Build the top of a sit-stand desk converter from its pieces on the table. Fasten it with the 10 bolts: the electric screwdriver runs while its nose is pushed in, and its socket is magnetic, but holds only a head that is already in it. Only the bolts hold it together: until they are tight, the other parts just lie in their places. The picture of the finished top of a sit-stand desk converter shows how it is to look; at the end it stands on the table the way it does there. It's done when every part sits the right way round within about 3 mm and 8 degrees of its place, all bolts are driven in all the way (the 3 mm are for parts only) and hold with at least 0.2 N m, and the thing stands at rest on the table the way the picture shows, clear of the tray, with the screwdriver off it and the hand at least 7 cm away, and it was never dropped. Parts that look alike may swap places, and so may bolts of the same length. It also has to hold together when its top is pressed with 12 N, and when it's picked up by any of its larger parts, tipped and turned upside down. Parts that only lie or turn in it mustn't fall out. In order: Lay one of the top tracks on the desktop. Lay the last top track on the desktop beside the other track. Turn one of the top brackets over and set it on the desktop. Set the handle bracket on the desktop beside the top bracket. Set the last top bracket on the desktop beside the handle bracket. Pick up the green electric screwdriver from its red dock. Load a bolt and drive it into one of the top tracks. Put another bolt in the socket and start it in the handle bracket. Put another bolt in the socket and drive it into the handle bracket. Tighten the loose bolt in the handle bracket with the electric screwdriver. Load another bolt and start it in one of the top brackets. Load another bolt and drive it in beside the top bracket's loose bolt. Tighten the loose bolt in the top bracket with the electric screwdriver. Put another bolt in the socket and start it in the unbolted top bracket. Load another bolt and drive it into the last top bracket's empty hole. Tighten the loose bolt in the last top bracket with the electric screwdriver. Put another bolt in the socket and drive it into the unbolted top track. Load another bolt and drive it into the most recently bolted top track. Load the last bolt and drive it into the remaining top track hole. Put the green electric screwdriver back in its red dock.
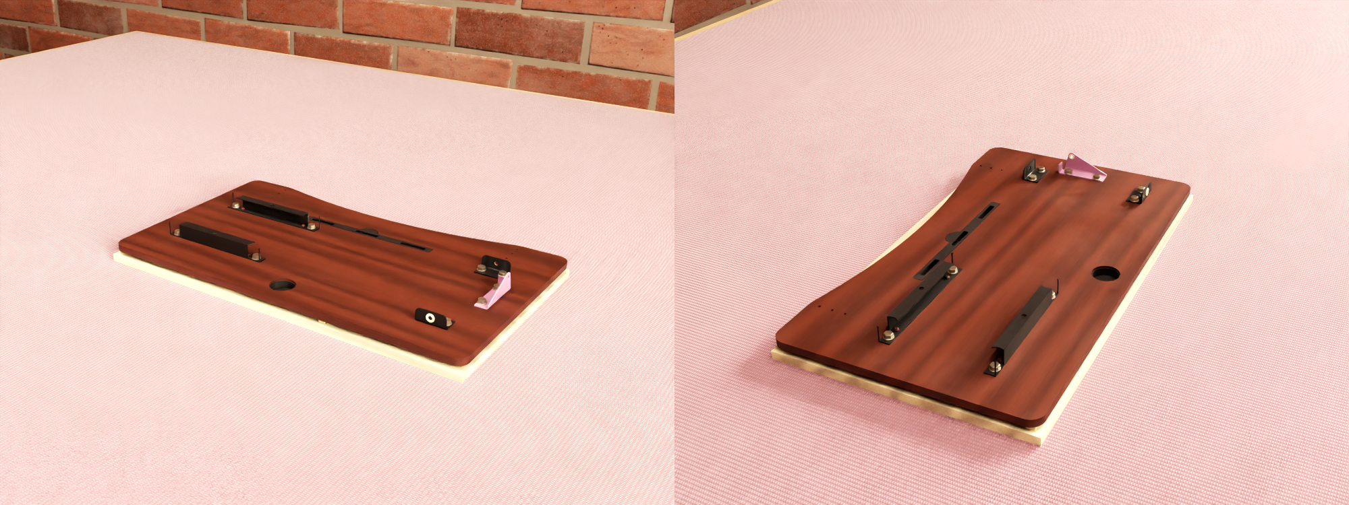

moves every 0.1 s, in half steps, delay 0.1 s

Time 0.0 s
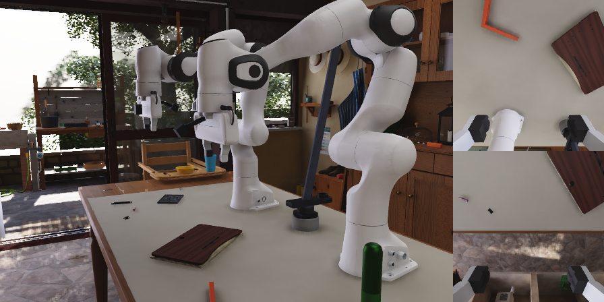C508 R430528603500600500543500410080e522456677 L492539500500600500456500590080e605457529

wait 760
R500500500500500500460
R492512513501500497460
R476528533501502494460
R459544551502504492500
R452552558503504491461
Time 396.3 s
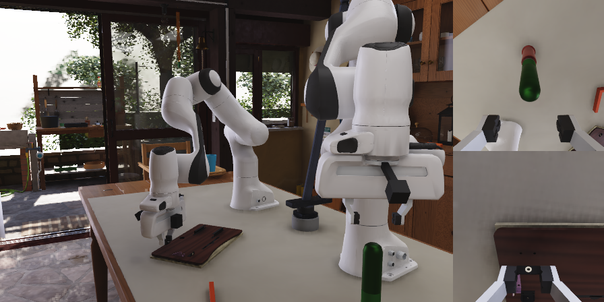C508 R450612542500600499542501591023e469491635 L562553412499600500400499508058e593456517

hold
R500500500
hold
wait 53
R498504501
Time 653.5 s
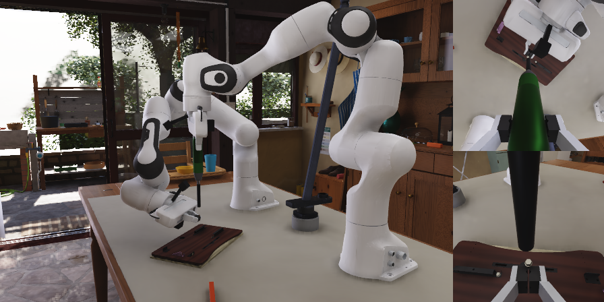C508 R476597559591526468467500406002e446504663 L476540559499600500481500598033e588457529

R499484503 L500498500500528500500
R499480503 L500498500500534500500
R499480503e502490511 L500498500500530500500
L499498498500516500500
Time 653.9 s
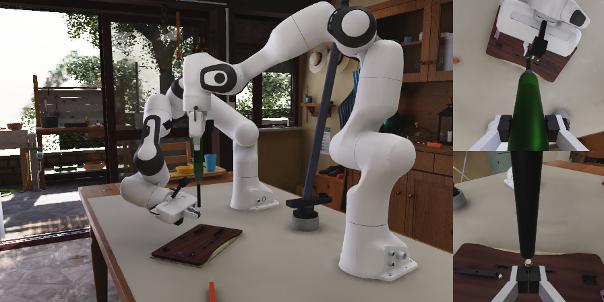C508 R476594559591526468467500406002e447502664 L476540559499600501504499600033e588457529

hold
R503498501 L500498500500500500500
hold
hold
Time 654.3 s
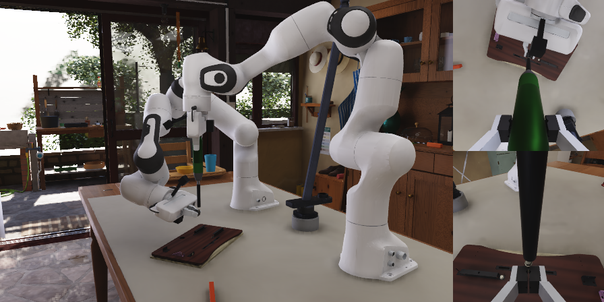C508 R476593560591526468466500406002e447501665 L476540559499600501506499600033e588457528

hold
hold
hold
L500498500500502500500
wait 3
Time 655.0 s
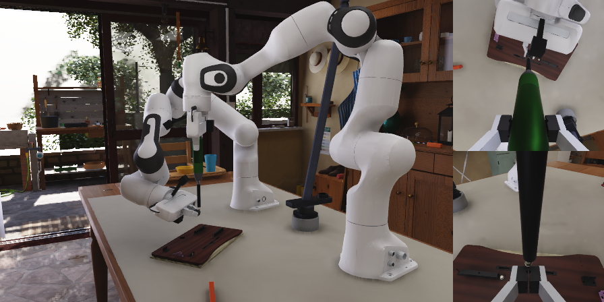C508 R476593560591526468467500406002e447502665 L476540559499600501507499600033e588457528

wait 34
L500500500
L499502503
L499502503
hold
hold
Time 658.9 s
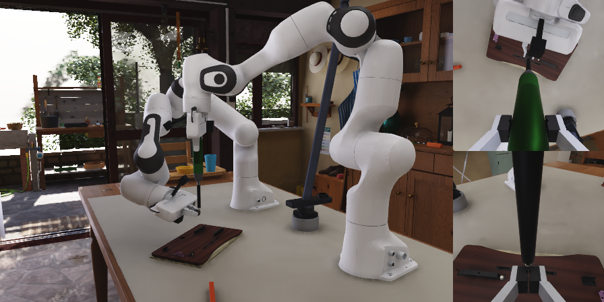C508 R476593560591526468467500406002e447502665 L476541559499600501507499600033e588457528

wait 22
L500502500
L500506500
L500508500
L500506500
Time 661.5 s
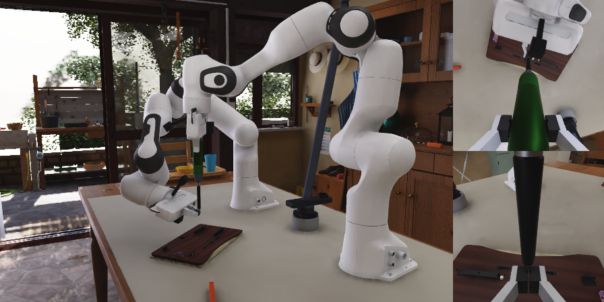C508 R476593560591526468467500406002e447502665 L476542559499600501507499600033e587457528

hold
L500500500
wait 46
R500502500500500500516
hold
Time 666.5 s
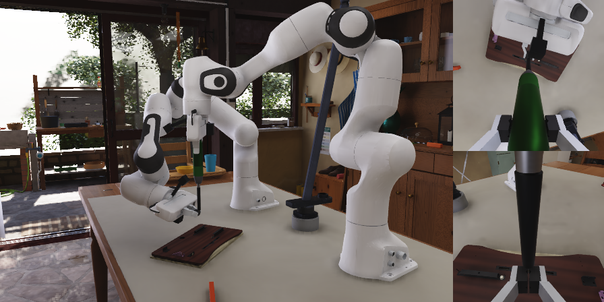C508 R476593560591526468467500406002e447502665 L476543559499600501507500600033e587457528

hold
hold
hold
hold
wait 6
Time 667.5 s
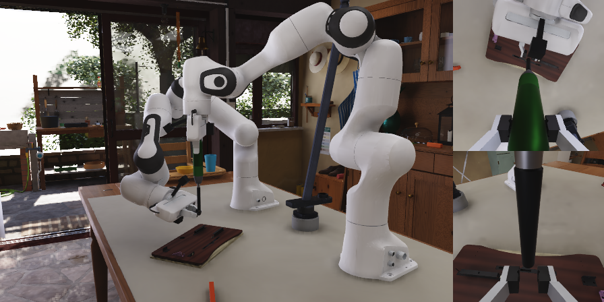C508 R476593560591526468467500406018e447502665 L476543559499600501507499600033e587457528

R491498504
R467492512
R441486522498500504500
R425486535492498510500
R423490546486494514500 L496502493
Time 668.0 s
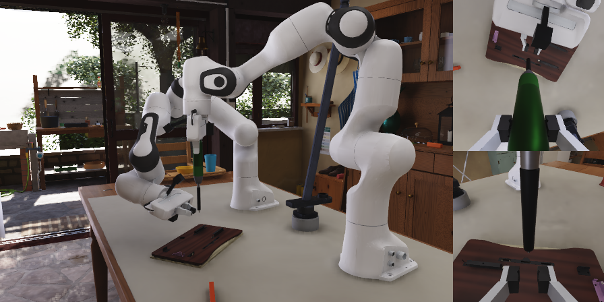C508 R469592562591527468467499406018e447501667 L476543559499600501507499600033e587457528

R432498550480490520500 L486510478
R442504550478488524500e502492532 L472522458
R449508550476488525500 L463532443
R448510551476488525500 L455536436
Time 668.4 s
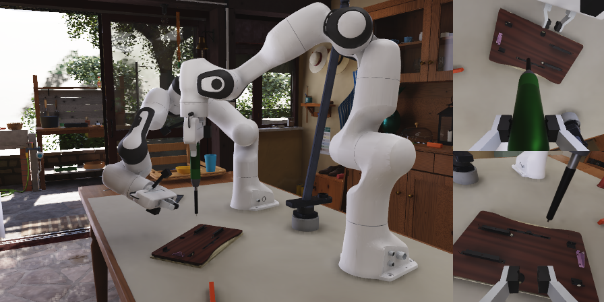C508 R453591574588536469476479405018e448498676 L472546553499600500507500600033e581458524

R449508550476486525500 L454536434
R451508554478484524491 L456538433
R457508555478484524500 L460540440
R461508557479484526500 L466540453
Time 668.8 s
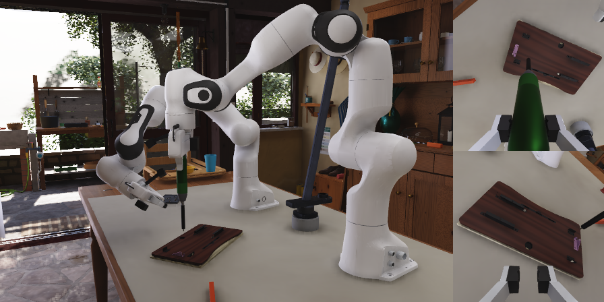C508 R442593585583547471492458410008e450495682 L463555539500600501507499600033e571460517

R465508559479482526500 L481538474
R470508560480482525500e513486534 L493532493
R475510564480482525500 L498516501
R480510568480480525500
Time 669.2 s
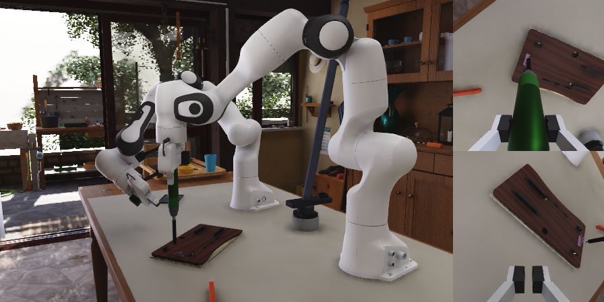C508 R435595598577558473513444418008e453491689 L459563534499600501507499600033e565462513

R486508569482478524500
R487508571482478524500
R488508573482478524500
R488508573484478523500
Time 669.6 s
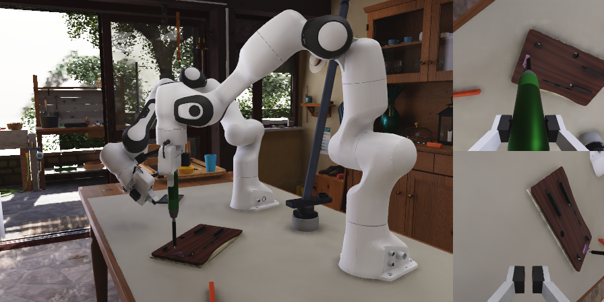C508 R431597613570567475536437431008e458486696 L459563534499600501507499600033e566462513

R487508571484476523500e528482532
R487508571484476523500
R487508571485476522500
R486510569487474523500
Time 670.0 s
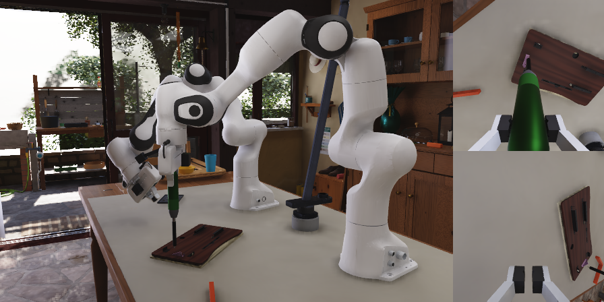C508 R428599629561576478558438448008e465482703 L459563534499600501507499600033e566462513

R487510571488474522500
R489508570487474520500e529486526
R487508571487472520500
R487508571488472522500
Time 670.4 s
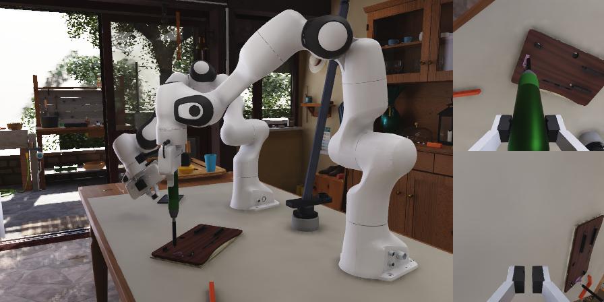C508 R425601644552583481577444468008e471479708 L459563534499600501507499600033e566462513

R490508572490472521500
R487508571492472520500
R487510571492470520500e528494525
R488508573493470522500
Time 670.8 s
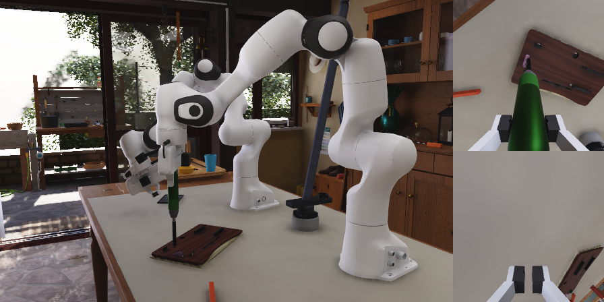C508 R422603659542589485589456491008e477476713 L459563534499600501507499600033e566462513

R491510570494470520500
R493510569496470519500
R499510570495470518500
R503508570495470518500
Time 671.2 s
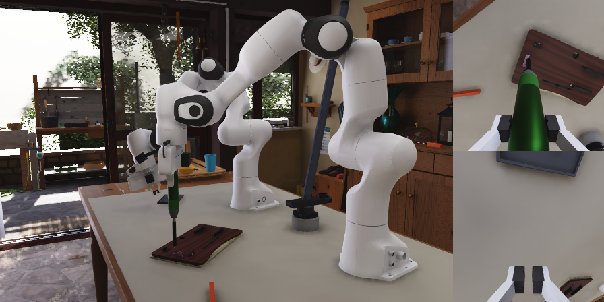C508 R420605675532594489594470515008e483475717 L459563534499600501507499600033e566462513

R511506567496468519500
R517506566498468518500e540490514
R521506565499468517500
R524506566499468517500
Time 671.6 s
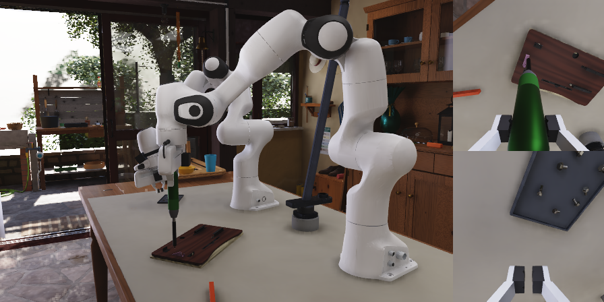C508 R422606687522597492592483536008e490473719 L459563534499600501507499600033e566462513

R527508566499468517500
R531508566501468516500
R533508565503468515500
R532510563504468517500
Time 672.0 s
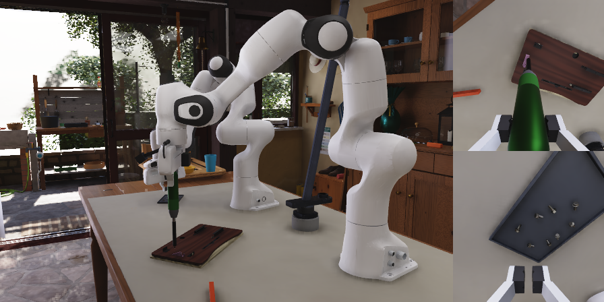C508 R428608703509600496579495561008e500470720 L459563534499600501507499600033e566462513

R531518561504468517500
R525528553503474512500
R515540531503486505500
R506540508501496502500
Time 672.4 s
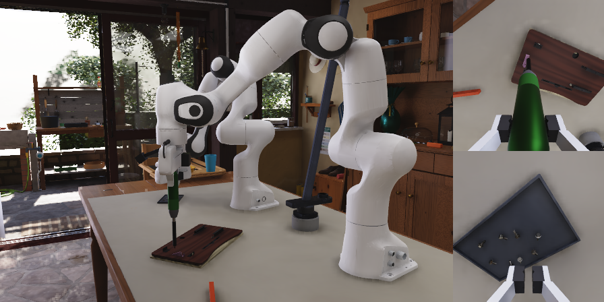C508 R434612715499600499565501576008e501472725 L459563534499600501507499600033e566462513

R500524500
L500498500
R500500500
hold
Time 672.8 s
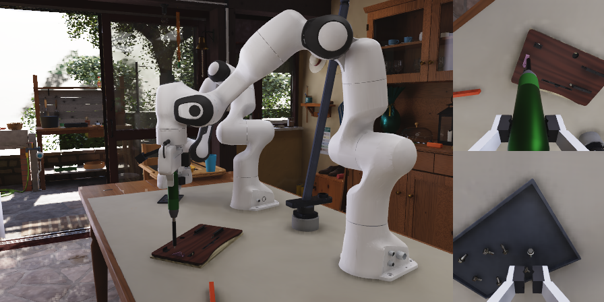C508 R434617715499600499564501577008e500475727 L459563534499600501507499600033e566462513

hold
hold
hold
hold
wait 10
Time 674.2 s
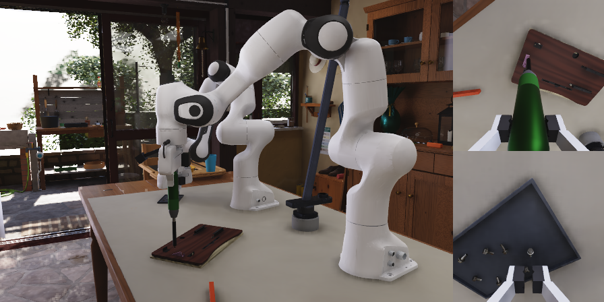C508 R434617715499600499564501577008e500475727 L459563534499600501507499600033e566462513

hold
hold
hold
hold
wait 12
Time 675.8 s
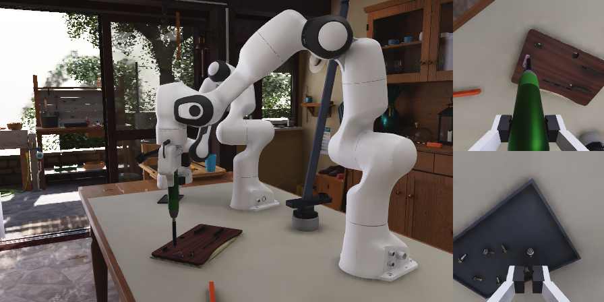C508 R434617715499600499564501577008e500475727 L459563534499600501507499600033e566462513

hold
hold
hold
hold
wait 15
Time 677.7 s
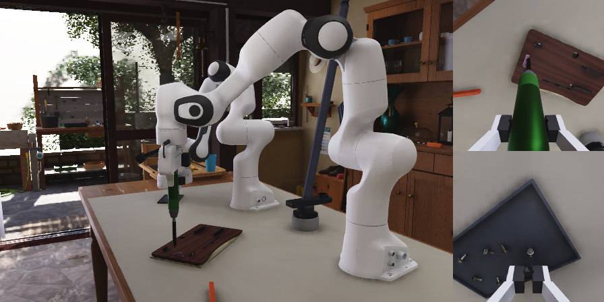C508 R434617715499600499564501577008e500475727 L459563534499600501507499600033e566462513

hold
hold
hold
hold
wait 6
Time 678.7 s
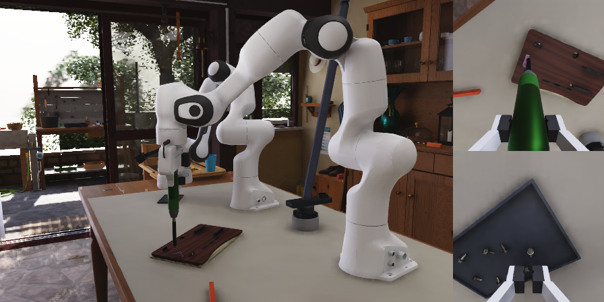C508 R434617715499600499564501577008e500475727 L459563534499600501507499600033e566462513

hold
hold
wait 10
L500500500
L499502498
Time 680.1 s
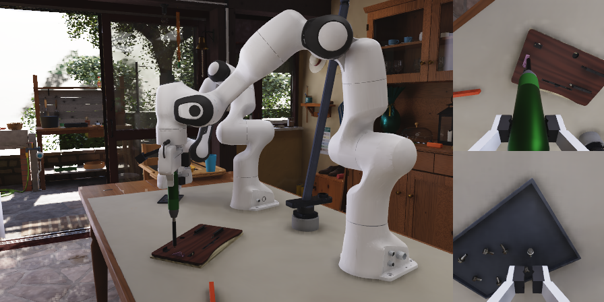C508 R434617715499600499564501577008e500475727 L459563534499600501507499600033e566462513

L499506498
L500506500
L500506500
L500506500
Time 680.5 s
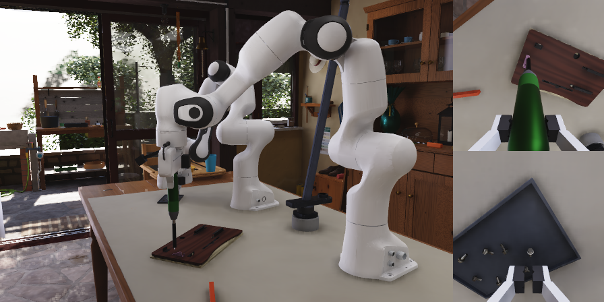C508 R434617715499600499564501577008e500475727 L459565534499600501507500600033e565463513

L499508498
L500508500
L500504500
hold
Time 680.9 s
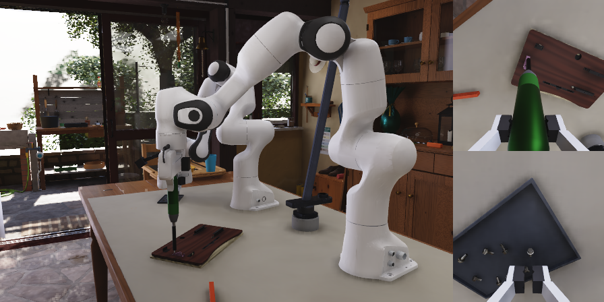C508 R434617715499600499564501577008e500475727 L459567534499600501507499600033e564463512

hold
L500498500
hold
Le501498509
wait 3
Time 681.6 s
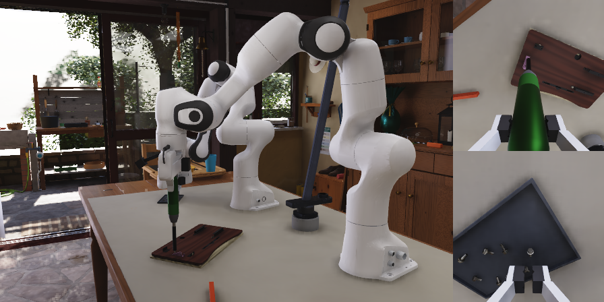C508 R434617715499600499564501577008e500475727 L459566534499600501507499600033e564463513

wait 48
L500502500
L500504500
L500506500
L500504500
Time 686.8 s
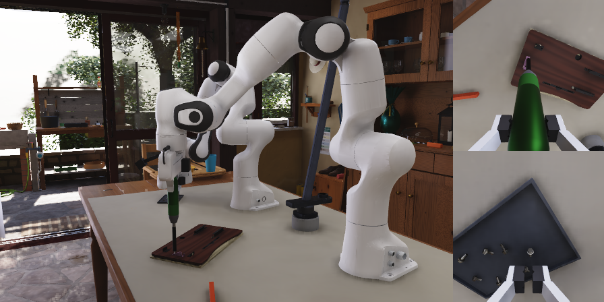C508 R434617715499600499564501577008e500475727 L459567534499600501507499600033e563463513

L500506500
L500506500
hold
hold
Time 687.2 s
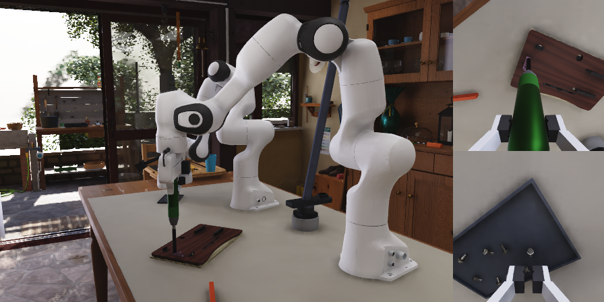C508 R434617715499600499564501577008e500475727 L459569534499600501507499600033e563464513

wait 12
L500502500
L500506500
L500512500
hold
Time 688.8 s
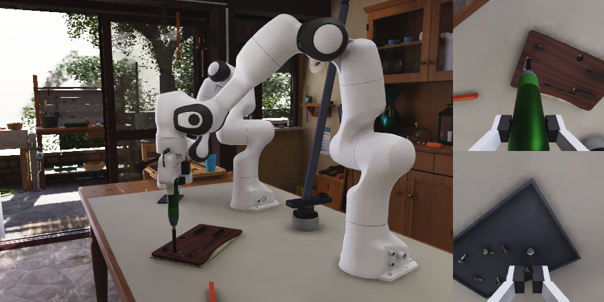C508 R434617715499600499564501577008e500475727 L459569534500600500507500600033e562464513

hold
L502508499
L502510499
L500510500
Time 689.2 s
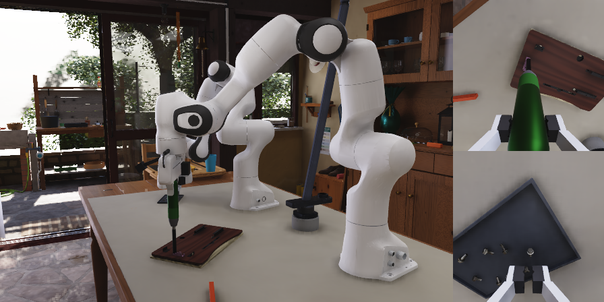C508 R434617715499600499564501577008e500475727 L459570534500600501507499600033e562464512

L500510500
L502510499
L502510499
L502510499
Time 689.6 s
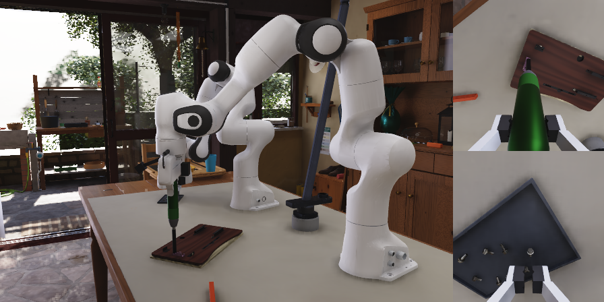C508 R434617715499600499564501577008e500475727 L459570534500600501507499600033e562464512

L500508500
L503502501
L503498501
L502498499
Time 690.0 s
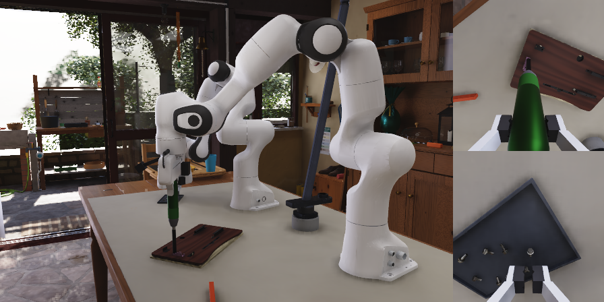C508 R434617715499600499564501577008e500475727 L459569534499600500507500600033e563464513

L500500500
L500500500
hold
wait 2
Le503498515
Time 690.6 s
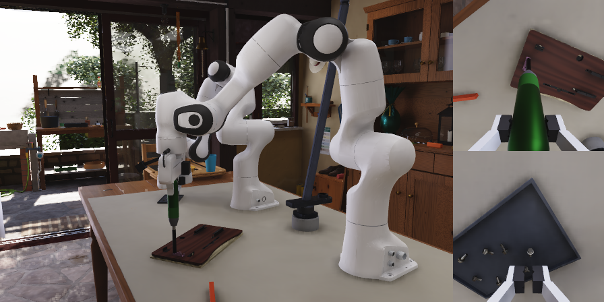C508 R434617715499600499564501577008e500475727 L459569534499600501507499600033e563464513

hold
hold
hold
hold
hold
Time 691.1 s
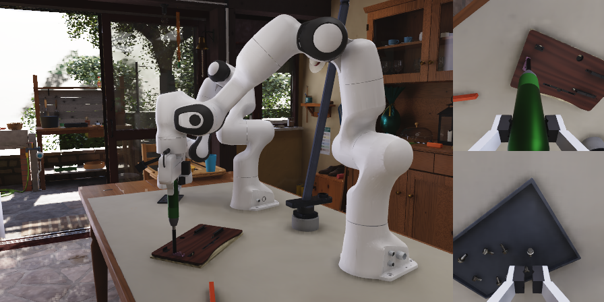C508 R434617715499600499564501577008e500475727 L459569534499600501507499600033e563463515

hold
hold
hold
hold
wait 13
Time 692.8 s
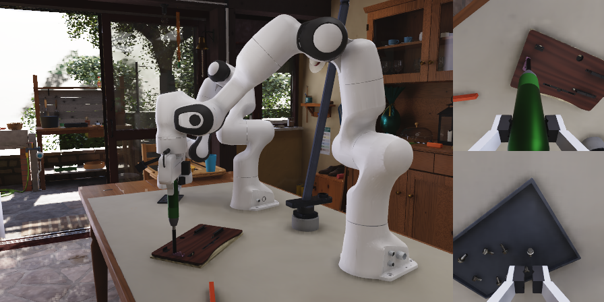C508 R434617715499600499564501577008e500475727 L459569534499600501507499600033e563463515

hold
hold
hold
hold
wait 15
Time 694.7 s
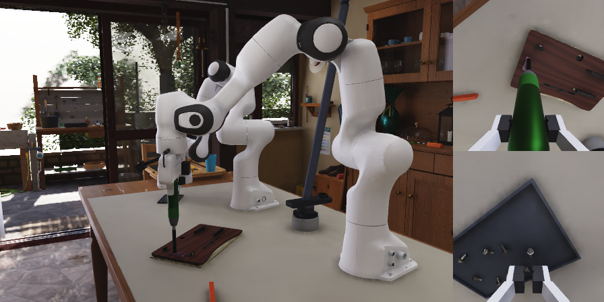C508 R434617715499600499564501577008e500475727 L459569534499600501507499600033e563463515

hold
hold
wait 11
R499504503e501506509
R501512504
